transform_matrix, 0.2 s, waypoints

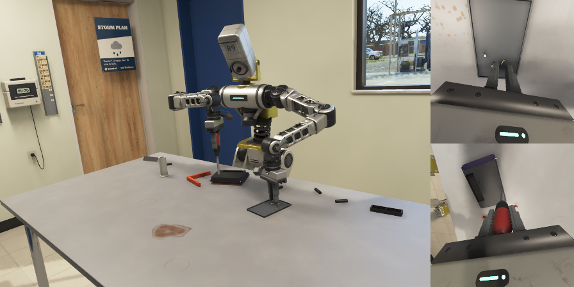R 374 73 193, 0 0 -100, 93 38 0, 30. L 420 416 27, 0 0 -100, -31 -95 0, 16. Base. Camera 1415 1137 549, -68 -70 -23, -70 71 -9
right matrix: -0.377 0.926 0.002 0.374 0.926 0.377 0.000 0.073 0.000 0.002 -1.000 0.193; gripper: 0.030
left matrix: 0.951 -0.310 0.000 0.420 -0.310 -0.951 -0.001 0.416 0.000 0.001 -1.000 0.027; gripper: 0.016
base: 0.000 0.000 0.000

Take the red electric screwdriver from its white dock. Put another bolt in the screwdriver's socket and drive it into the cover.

right matrix: -0.377 0.926 0.002 0.374 0.926 0.377 0.001 0.073 0.000 0.002 -1.000 0.192; gripper: 0.020
left matrix: 0.952 -0.307 0.004 0.420 -0.307 -0.952 -0.006 0.417 0.006 0.004 -1.000 0.025; gripper: 0.009
base: -0.001 0.000 0.001
